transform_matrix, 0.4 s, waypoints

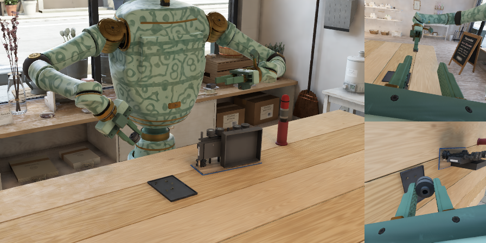R 446 -340 161, 1 67 -74, -13 73 67, 29. L 402 43 281, -1 -100 -3, -99 1 -13, 46. Base. Camera 1655 -979 680, -78 53 -32, 56 83 1
right matrix: -0.992 -0.126 0.014 0.446 -0.084 0.734 0.674 -0.340 -0.095 0.667 -0.739 0.161; gripper: 0.029
left matrix: -0.131 -0.991 -0.008 0.402 -0.025 0.012 -1.000 0.043 0.991 -0.130 -0.026 0.281; gripper: 0.046
base: 0.000 0.000 0.000

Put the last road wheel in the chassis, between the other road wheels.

right matrix: -0.992 -0.125 0.007 0.426 -0.040 0.369 0.929 -0.196 -0.118 0.921 -0.371 0.222; gripper: 0.019
left matrix: -0.132 -0.991 -0.011 0.400 -0.001 0.011 -1.000 0.040 0.991 -0.132 -0.003 0.284
